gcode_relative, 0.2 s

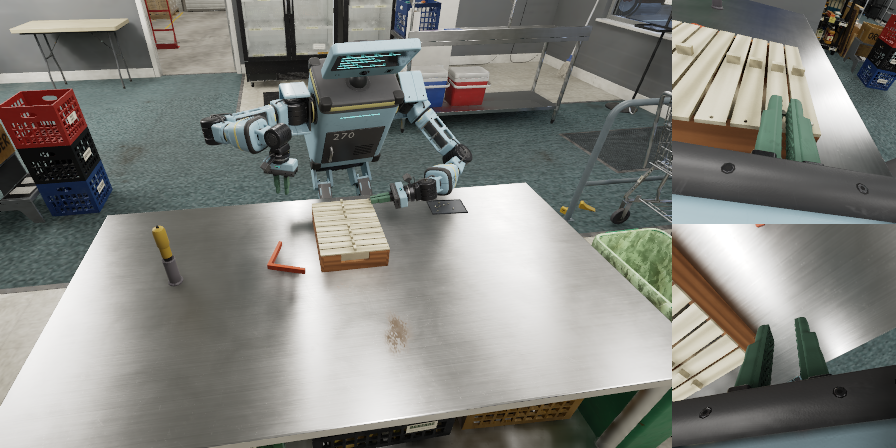R 409 -369 940, 1 -1 -100, -49 -87 1, 22. L 445 -29 861, -20 -96 -18, -98 21 0, 6. Base. Camera 1619 -505 1681, -77 21 -60, 27 96 0

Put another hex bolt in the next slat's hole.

T2 G91 G1 X-0.1 Y0.1 Z-2.5 A0.0 B0.0 C0.0 S0.0
